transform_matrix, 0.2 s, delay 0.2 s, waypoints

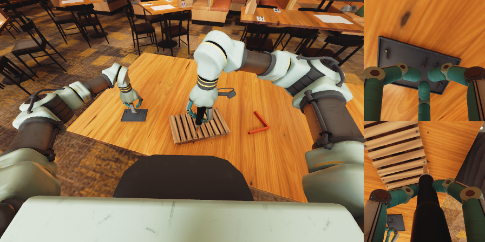R 403 -60 217, -1 3 -100, -87 50 3, 22, tips 0 -17 146, 23 9 146, -13 9 146. L 586 296 41, 0 0 -100, 74 -67 0, 12, tips 0 14 133, 12 -7 133, -12 -7 133. Base. Camera 100 3 598, 58 1 -81, 2 -100 0
right matrix: -0.497 -0.867 -0.012 0.403 -0.867 0.497 0.032 -0.060 -0.022 0.026 -0.999 0.217; gripper: 0.022; thumb: 0.000 -0.017 0.146; index: 0.023 0.009 0.146; middle: -0.013 0.009 0.146
left matrix: 0.673 0.740 -0.003 0.586 0.740 -0.673 0.002 0.296 0.000 -0.003 -1.000 0.041; gripper: 0.012; thumb: 0.000 0.014 0.133; index: 0.012 -0.007 0.133; middle: -0.012 -0.007 0.133
base: 0.000 0.000 0.000

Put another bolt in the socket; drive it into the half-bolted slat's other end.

right matrix: -0.497 -0.867 -0.012 0.404 -0.867 0.497 0.031 -0.059 -0.021 0.026 -0.999 0.218; gripper: 0.007; thumb: 0.001 0.001 0.137; index: -0.008 -0.005 0.127; middle: 0.010 -0.002 0.131
left matrix: 0.675 0.738 0.001 0.583 0.738 -0.675 0.004 0.298 0.004 -0.002 -1.000 0.002
